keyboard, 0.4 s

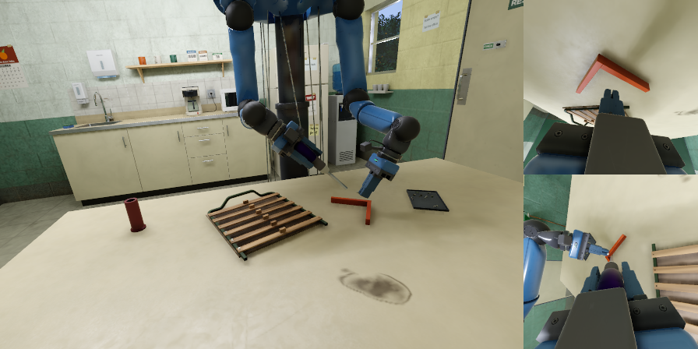R 139 217 725, 75 63 -18, -63 60 -49, 40. L 304 346 730, -48 88 0, 1 0 -100, 2. Base. Camera 412, -3 33 94, 100 8 0

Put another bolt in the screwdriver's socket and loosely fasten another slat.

R> x10 L> a17 f2 s1 k1 e1 j2 x1
